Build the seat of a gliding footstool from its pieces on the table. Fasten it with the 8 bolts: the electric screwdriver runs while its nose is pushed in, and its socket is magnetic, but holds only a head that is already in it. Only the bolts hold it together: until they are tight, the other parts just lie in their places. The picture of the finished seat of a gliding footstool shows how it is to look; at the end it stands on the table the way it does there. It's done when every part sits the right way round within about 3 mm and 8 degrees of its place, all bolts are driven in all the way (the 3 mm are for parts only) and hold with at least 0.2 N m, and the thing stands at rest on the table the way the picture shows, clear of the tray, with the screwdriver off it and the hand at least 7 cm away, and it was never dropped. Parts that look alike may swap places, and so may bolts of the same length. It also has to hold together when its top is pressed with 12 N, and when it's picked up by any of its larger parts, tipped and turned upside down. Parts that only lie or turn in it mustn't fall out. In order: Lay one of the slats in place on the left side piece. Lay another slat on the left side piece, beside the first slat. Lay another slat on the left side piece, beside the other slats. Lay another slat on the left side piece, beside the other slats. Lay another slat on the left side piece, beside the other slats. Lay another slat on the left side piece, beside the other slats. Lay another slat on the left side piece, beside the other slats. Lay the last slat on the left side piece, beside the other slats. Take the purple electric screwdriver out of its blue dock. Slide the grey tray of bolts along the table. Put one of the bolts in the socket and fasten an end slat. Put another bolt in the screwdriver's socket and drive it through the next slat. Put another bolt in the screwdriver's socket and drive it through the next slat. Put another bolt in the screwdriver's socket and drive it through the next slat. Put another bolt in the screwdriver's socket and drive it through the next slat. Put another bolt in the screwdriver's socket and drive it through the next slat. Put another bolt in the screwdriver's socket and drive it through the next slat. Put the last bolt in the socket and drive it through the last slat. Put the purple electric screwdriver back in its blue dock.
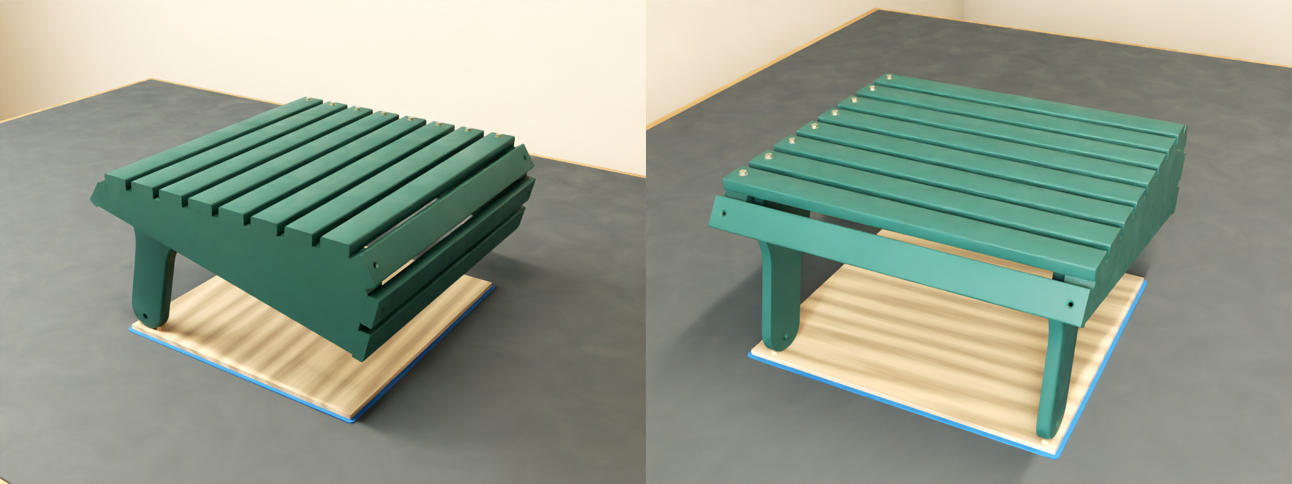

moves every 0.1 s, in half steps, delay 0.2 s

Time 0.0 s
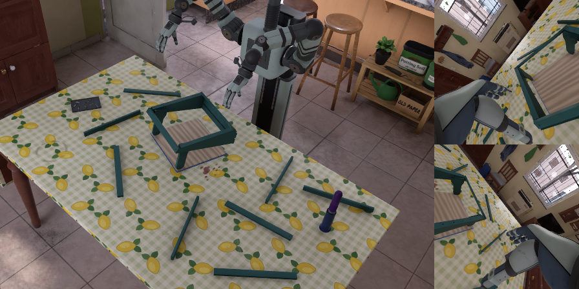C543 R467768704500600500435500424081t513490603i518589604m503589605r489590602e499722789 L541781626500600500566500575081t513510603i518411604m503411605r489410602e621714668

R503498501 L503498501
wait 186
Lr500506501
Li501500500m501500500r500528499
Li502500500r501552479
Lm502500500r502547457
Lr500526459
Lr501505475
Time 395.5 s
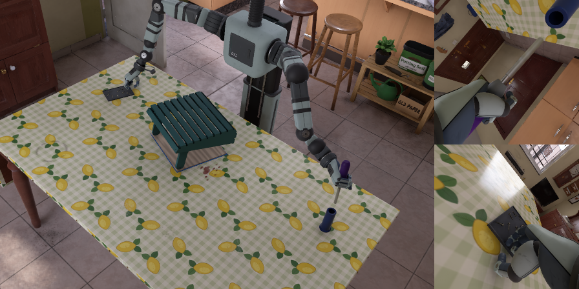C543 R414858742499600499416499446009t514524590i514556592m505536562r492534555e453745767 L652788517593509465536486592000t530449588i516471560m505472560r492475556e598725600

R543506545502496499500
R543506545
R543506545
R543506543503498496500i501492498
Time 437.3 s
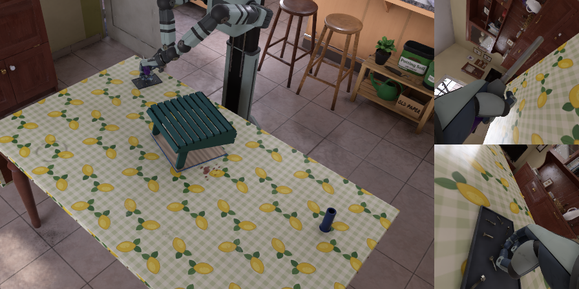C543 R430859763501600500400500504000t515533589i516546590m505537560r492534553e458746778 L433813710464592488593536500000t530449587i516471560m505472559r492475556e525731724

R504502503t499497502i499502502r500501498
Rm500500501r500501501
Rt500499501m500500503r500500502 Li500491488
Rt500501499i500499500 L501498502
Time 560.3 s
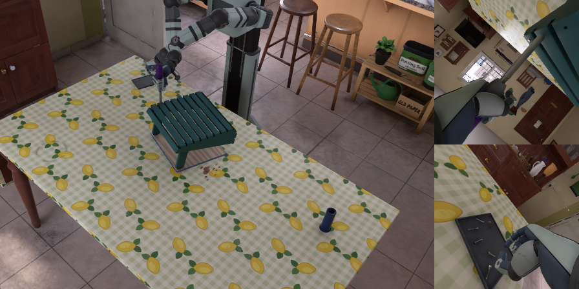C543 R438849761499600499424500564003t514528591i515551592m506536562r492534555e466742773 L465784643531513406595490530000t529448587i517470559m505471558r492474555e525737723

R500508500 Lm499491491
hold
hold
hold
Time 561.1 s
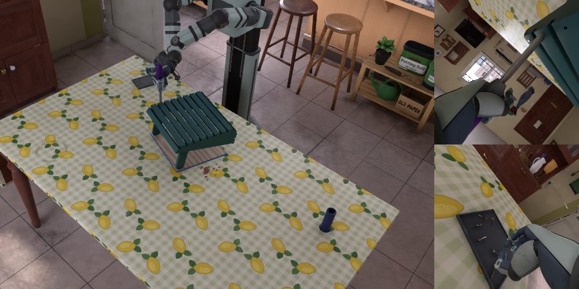C543 R438853760500600500425500566003t514528591i515551592m506536562r492534555e466746773 L465784643531513406595490530000t529448587i517470559m504471559r492474555e525737723

hold
hold
hold
hold
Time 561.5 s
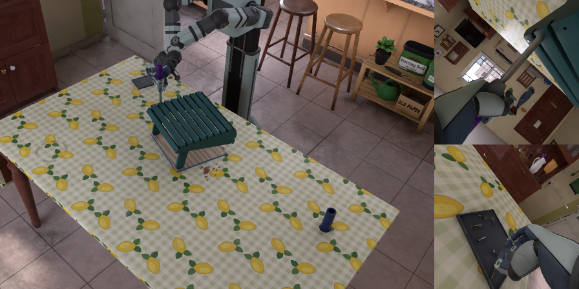C543 R438852760500600500425500566003t514528591i515551592m506536562r492534555e466746773 L465785643532513406595490530000t529448587i516470559m505471559r492474555e525737723

L502510504
hold
hold
hold
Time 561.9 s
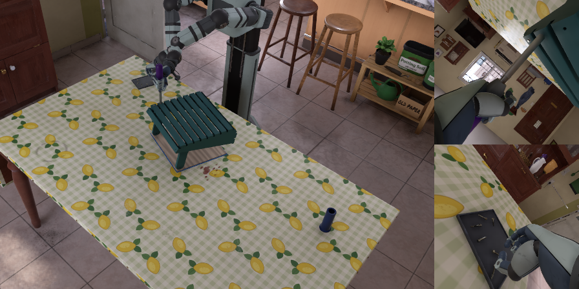C543 R438852760500600500425500566003t514528591i515551592m506536562r492534555e466746773 L465785643531513406595490530000t529448587i516470559m505471559r492474555e525737723

hold
hold
Lm500491491
L501510502
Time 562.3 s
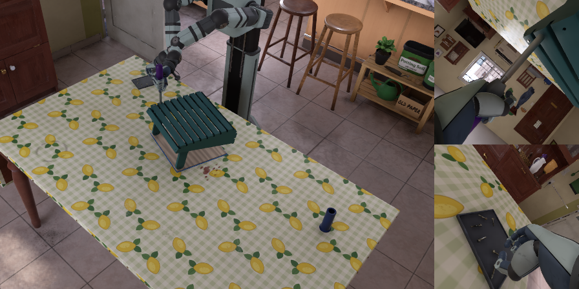C543 R438853760500600500425500566003t514528591i515551592m506536562r492534555e466746773 L465785643532513406595490530000t529448587i516470559m505471558r492474554e525737723

hold
hold
hold
hold
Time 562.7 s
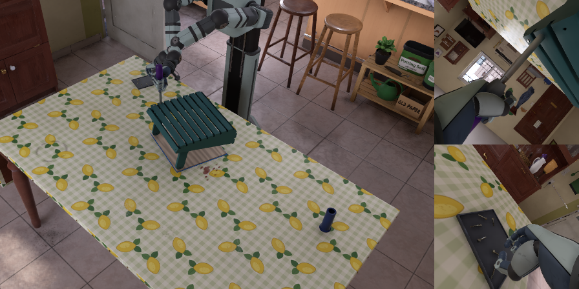C543 R438853760500600500425500566003t514528591i515551592m506536562r492534555e466746773 L465785643532513406595490530000t529448587i516470559m505471558r492474554e525737723

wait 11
Li502492488r500491489
hold
hold
Lm500491492
hold
hold
hold
hold
hold
Li501491489
hold
hold
Lr499491490
hold
Lm500491491
hold
hold
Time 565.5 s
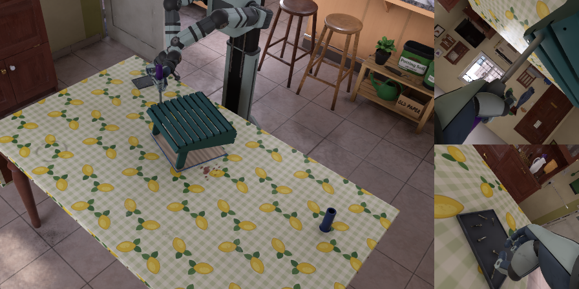C543 R438853760500600500425500566003t514528591i515551592m506536562r492534555e466746773 L465785643532513406595490530000t529448587i516470559m505471559r492474555e525737723

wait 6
Lr500491489
hold
hold
Lm500491490
Lr499491489
Rt500501500i500499500
R501504502t500502499i500498499
R503510501500498500500t500501500i500499500
R503514501500496500500
R503516501
R501514502500498500500
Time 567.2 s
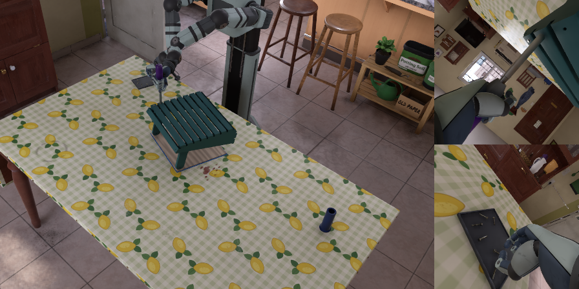C543 R438854760500600500424500566001t514529590i515550591m506536562r492534555e466747773 L465785643531513406595490530000t529448587i516470559m505471558r492474555e525737723

R501512502
R501508502
R501506502
R501506502
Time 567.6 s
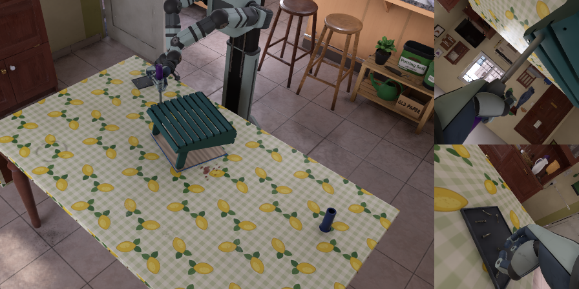C543 R438857761501600500423500564002t514529591i515550592m506536562r492534555e467750772 L465785643531513406595490530000t529448587i516470559m505471558r492474555e525737723

R501506502
R500506500
R500506500
R500506500
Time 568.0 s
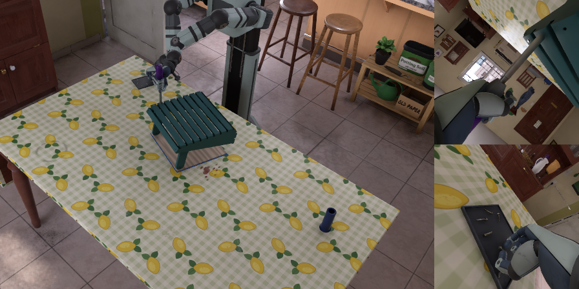C543 R438858761501600500423500564002t514529591i515550592m506536562r492534555e467751772 L465785643531513406595490530000t529448587i516470559m505471558r492474555e525737723

hold
hold
Lr500491488
hold
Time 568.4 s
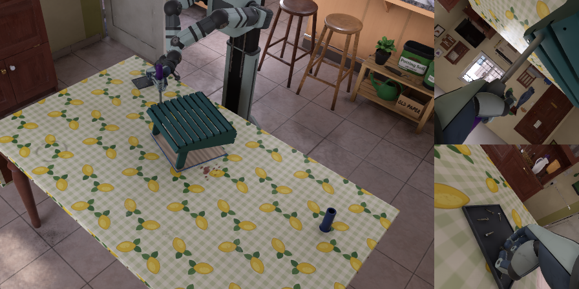C543 R438859761500600500423500564001t514529590i515550591m506536562r492534555e467752772 L465785643531513406595490530000t529448587i516470559m505471558r492474555e525737723

hold
Rt500501500i499499501 L502510504
Ri500499500
Rt501504498i501496498m500500498r500500498 Lr499491489
Rt501505498i501495498m500500497
R503502501r500500498 L502510504
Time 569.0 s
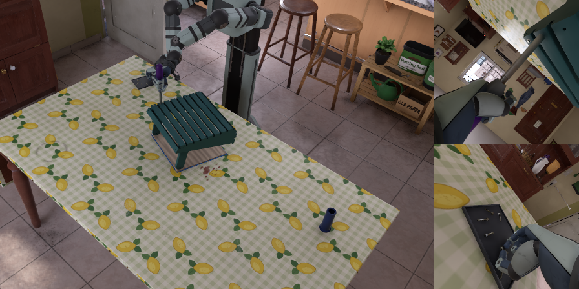C543 R438859761500600500423500564000t514530590i515549591m506536562r492534555e467752772 L465785643531513406595490530000t529448587i516470559m505471558r493474554e525737723

Rt500503499m500500497r500500498 Lm500491491
R501502502t500501500i500499500r500500498
Rm500500497r500500498
R501504502t500500501i500500501r500500498
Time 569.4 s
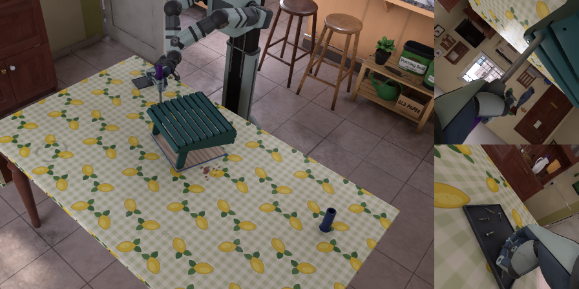C543 R438859761500600500423500564000t515533589i516545590m506536559r492534553e467752772 L465785643531513406595490530000t529448587i516470559m505471558r492474554e525737723

Rt500499500i500501501m500500499r500501499
R501502502t500501500i500500501m500500501
Rt500502499i500499500
Rm500501500
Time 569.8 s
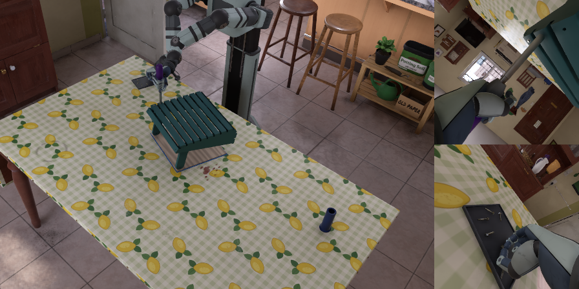C543 R438859761500600500423500564000t515533589i516545590m506536556r492535550e467752772 L465785643531513406595490530000t529448587i516470559m504471558r492474554e525737723

Rr500500499
Ri500498500
Rt500503499m500500499
R503504501i500497499m500500498r500501498 Li502491489
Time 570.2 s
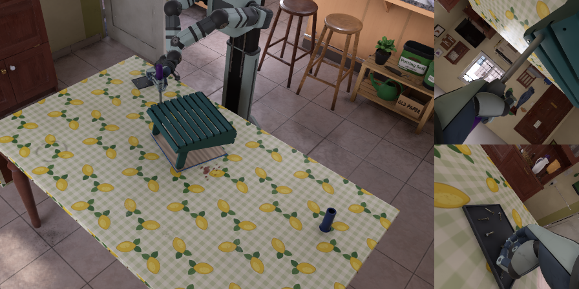C543 R438859761500600500423500564000t515533589i516545590m506537556r492535550e467752772 L465785643531513406595490530000t529448587i516470559m504471558r492474554e525737723

hold
Rm500500498
Rr500500499
hold
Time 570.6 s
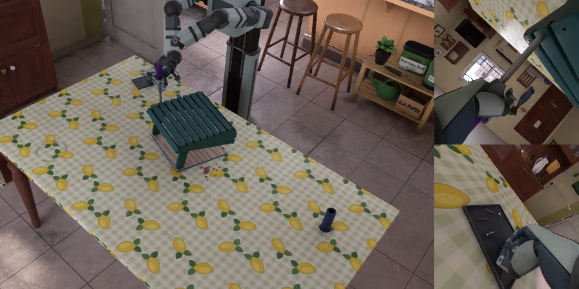C543 R438859761500600500423500564000t515534589i516545590m506537554r492536548e467752772 L465785643531513406595490530000t529448587i517470559m504471558r492474554e525737723

Rm500501499
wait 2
R503500501 L502506504
R503498501 L502502504
R501496502 L502496504
R501492502 L502492504
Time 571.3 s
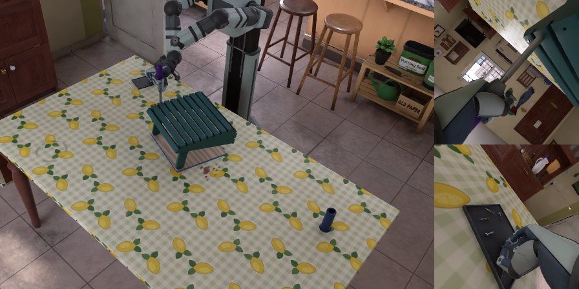C543 R438859760500600500423500564000t515534589i516545590m506538553r492536547e467752772 L465785643531513406595490530000t529448587i517470559m504471558r492474554e525737723

R501488502 L502488504
R501484502t501503499 L501482506
R501482502i501497499 L500478509
R502482504 L502480512
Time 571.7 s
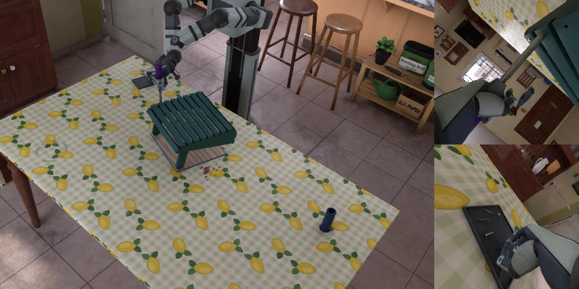C543 R438858760501600500423500564000t515534589i516545590m506538553r492536547e467751772 L465784643531513406595489530000t529448587i517470559m505471558r492474554e525736723

R502488504i501496498
Rt500504499 Li501492489
hold
hold
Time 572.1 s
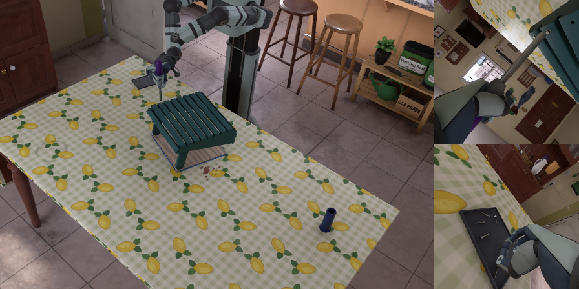C543 R438855761500600500423500564000t515534589i516545591m506538553r492536547e467748772 L465781644531512406595489530000t529448587i517470559m505471558r492474554e525734724

hold
hold
hold
hold
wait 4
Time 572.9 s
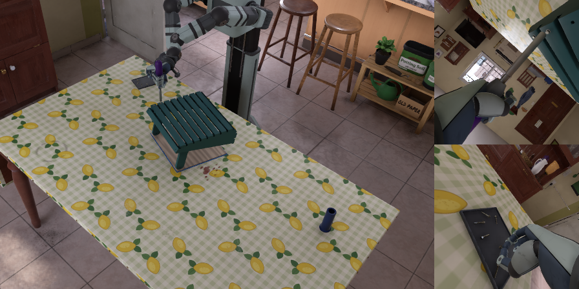C543 R438855760501600500423500564000t515534590i516545591m506538553r492536547e467748772 L465781644531512406595489530000t529448587i517470559m505471558r492474554e525734724

Lr499491490
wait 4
Li501491489
hold
Rt501507496i501492495m500499501 L502490504r500491489
Rt502512492i502488491r500500501 L504476503
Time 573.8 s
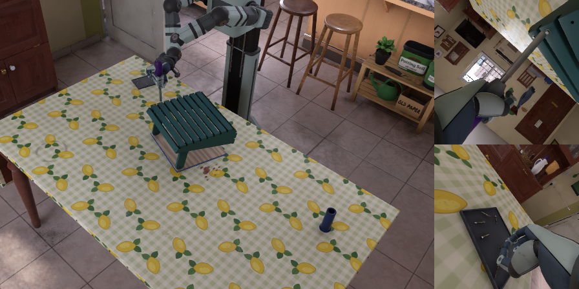C543 R438855760501600500423500564000t515534590i516545591m506538553r492536547e467748772 L465781644531512406595489530000t529448587i517470559m505471559r492474555e525734724

R501492502t502514491i502486490e493502504 L505460509502504499500
R499478503t502515490i502485489r499500500 L506446520503510496500
R498472505494498497500t502515491m500501499r500500499 L504456541506518494500
R498478508486494491500 L502486567514522492500
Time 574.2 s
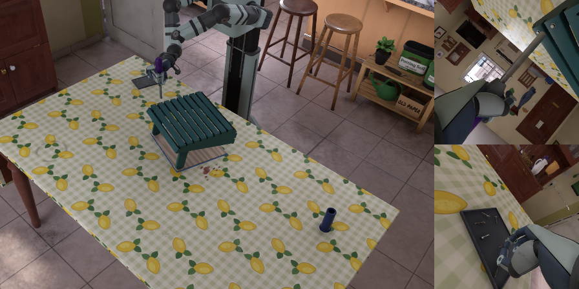C543 R438854760501600500423500564000t515535590i516545591m506537554r492536548e466748773 L465776644530512405595488528000t529448587i516470559m505471559r493474555e526730724

R496488509482492487500 L494522585520524491500
R495492507478492485500 L481546587522520495500r499491488
R494494506474490485500 L472562583524516498500e494508497
R496494505472490486500 L468570576526512502500
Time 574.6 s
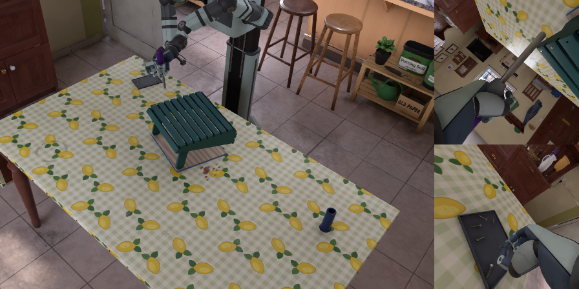C543 R438850761507599491421511560000t515535590i516545591m506538553r492536547e460741777 L464776658515521403597481511000t529448587i516470559m505471559r493474555e532718726

R497494506473490487500 L467570570527510504500i501492488
R495494507473490487500 L468572572527510504500
R493494508472488490500 L469572573525510505500
R493496508473488492500 L465572571526510506500
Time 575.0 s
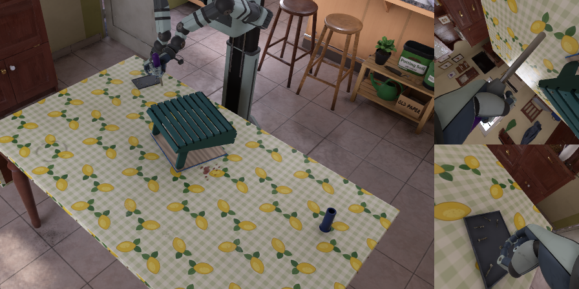C543 R437849761519594473419530550000t515535590i516545591m506538553r492536547e450735787 L456791674507538408598481499000t529448587i516470559m505471559r493474555e530720726

R494498506472488495500 L463570566529508507500
R493500504470486496500 L462570561532508508500
R493502504472486499500 L462572564533508510500e484556491
R493504504474486503500 L464574565533508510500
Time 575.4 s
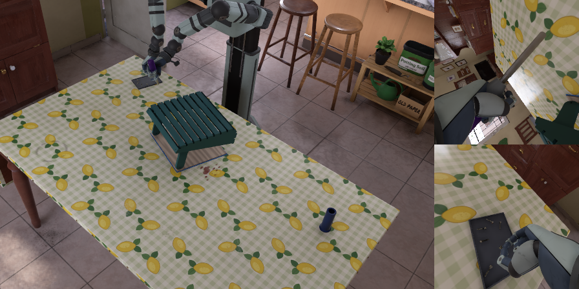C543 R435849762527586456417544536000t515535590i516545591m506538553r492536547e442733798 L448807688499555416599486490000t529448587i516470559m505471559r493474555e525728726

R496504502473484505500 L463574563533508512500
R496504500475482509500 L465570557534510513500
R496504500477482512500t503514491 L467566552535510515500
R498506496481480515500 L472556545536508517500
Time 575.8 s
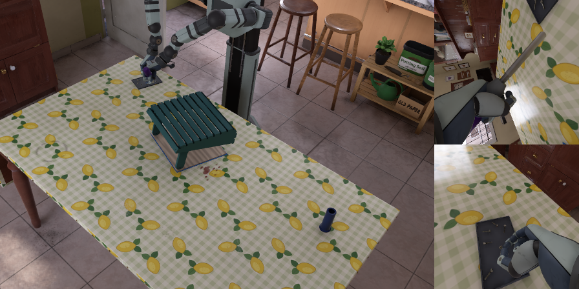C543 R434849762531577444413547517000t515535590i516545591m506538553r492536547e435736808 L439824702490572432598496482000t529448587i516470559m505471559r493474555e522739725

R498504496484480517500 L477548537534506516500r499491489
R499502494487480518500 L480538531531506515500
R501500493489482517500 L483532527527506513500
R502500495492484515500 L486526525522506511500
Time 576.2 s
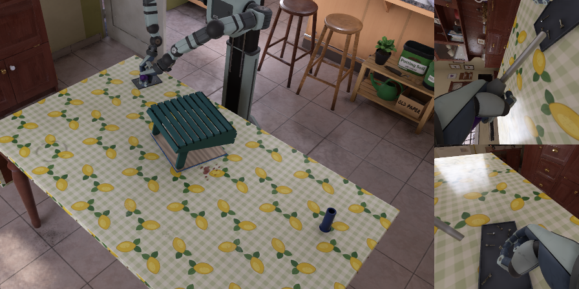C543 R432851761531573439408540501000t515535590i516544591m506538553r492536547e432741814 L433835711480584449597510478000t529448587i516470559m505471559r492474555e522751723

R501496490496488514500 L488522525516504509500
R501492481498494508500 L491518521510502506500i501491489
R502492478i504485488 L493512517506502503500
R502494487 L499504510
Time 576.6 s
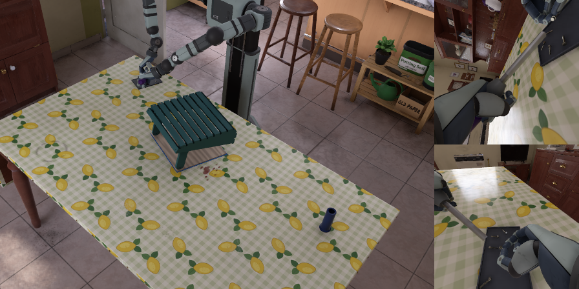C543 R432851759530573438405528487000t515535590i516544591m506538553r492536547e431744813 L428842717472589465595521478000t529448587i516470559m505471559r492474555e522759723

Lm500491490
Lr499491488
hold
hold
hold
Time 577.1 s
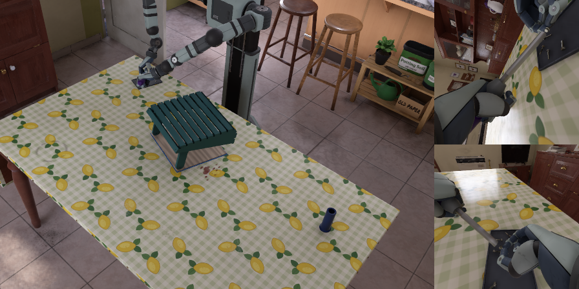C543 R432850756529573438405528487000t515535590i516544591m506538553r492536547e432744812 L427844719471590467595523477000t529448587i516470559m505471558r492474554e521762724

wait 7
Li502492489
hold
hold
hold
Ri504485487 Lr499491489
hold
hold
hold
hold
hold
hold
Rt503514492
hold
Li501491489
hold
hold
hold
Lr500491489
Lm500491491
hold
hold
hold
R504496503503502501500
R506494503504502500500
R505494502504502498500 Lr499491489
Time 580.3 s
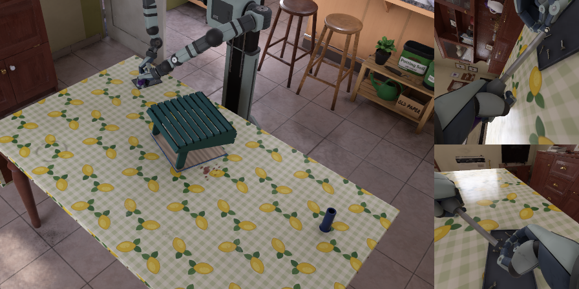C543 R432850756529573438405528487000t515535590i516544591m506538553r492536547e432744812 L427844719471590467595523477000t529448587i517470559m505471559r493474555e521762724

hold
hold
hold
hold
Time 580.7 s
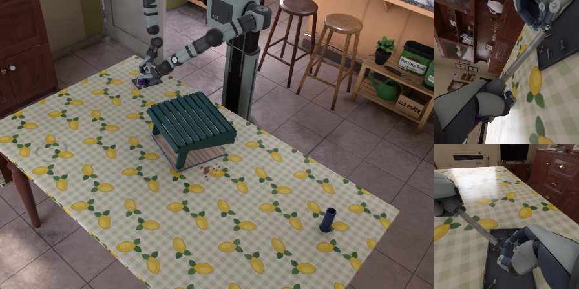C543 R432849757529574439405529489000t515535590i516544591m506538553r492536547e432742812 L427844719471590467595523477000t529448587i517470559m505471559r492474555e521762724

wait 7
Lm500491490
hold
hold
Rt503513492
hold
Ri504485486
hold
hold
hold
hold
Rt503513493
hold
Lr499491489
hold
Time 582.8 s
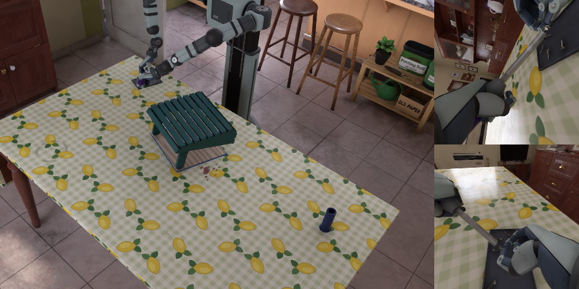C543 R432849757529574439405529489000t515535590i516544591m506538553r492536547e432742812 L427844719471590467595523477000t529448587i517470559m505471558r492474555e521762724

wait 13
Rt502513493
hold
Li501492488
hold
hold
hold
hold
hold
Ri504484486
hold
hold
hold
hold
R504498498499502503500 Lm500491491
R501498493 Li501491489
R502498492499502503500
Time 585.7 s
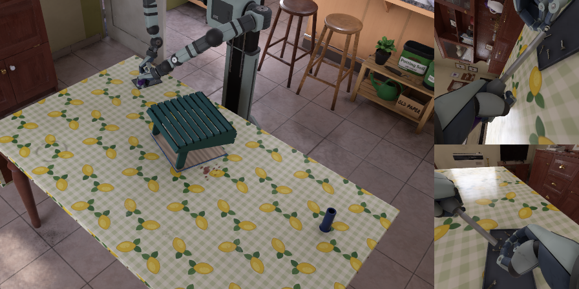C543 R432849757529574439405529489000t515534590i516544591m506538553r492536547e432742812 L427844719471590467595523477000t529448587i516470559m505471558r492474555e521762724

R502498492
R504496495
hold
hold
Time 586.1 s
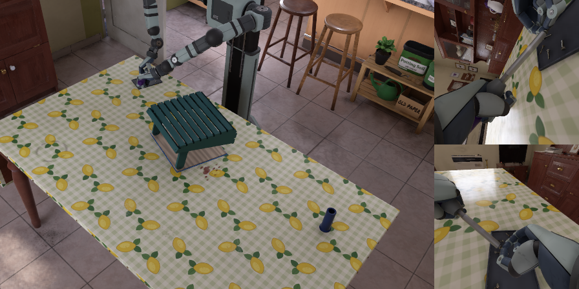C543 R432849755527574439404527491000t515534590i516544591m506538553r492536547e433743810 L427844719471590467595523477000t529448587i516470559m505471559r492474555e521762724

R502498499
R502496499
R504496498
hold
hold
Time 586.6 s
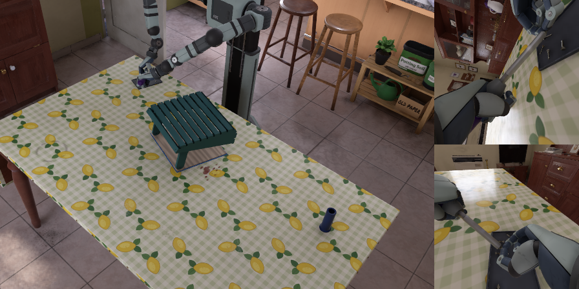C543 R432849755527574439404527490000t515534590i516544591m506538553r492536547e433742810 L427844719471590467595523477000t529448587i516470559m505471559r492474555e521762724

hold
hold
R502496499
Ri504484485 Li502492489
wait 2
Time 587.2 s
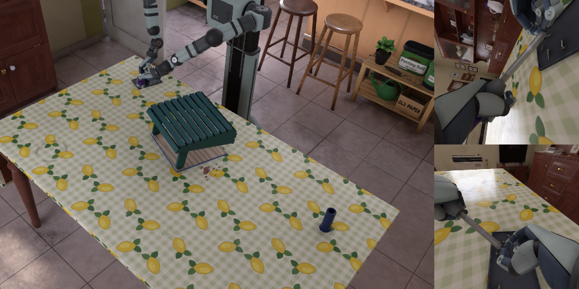C543 R432849754527574439404527490000t515534590i516544591m506538553r492536547e433742810 L427844719471590467595523477000t529448587i516470559m505471559r492474555e521762724

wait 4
Lm500491490
hold
hold
hold
R503498501501498497500
R501500502500494487500 Li501491489
R500498500499492482500
R501498502498494488500
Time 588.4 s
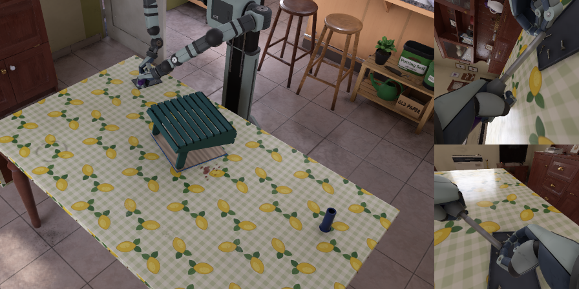C543 R432849754528574439404528490000t515534590i516544591m506538553r492536547e433742810 L427844719471590467595523477000t529448587i517470559m505471558r492474555e521762724

R503498501499498498500
R504498500500506513500
R504496500501512522500
R507496501502514529500
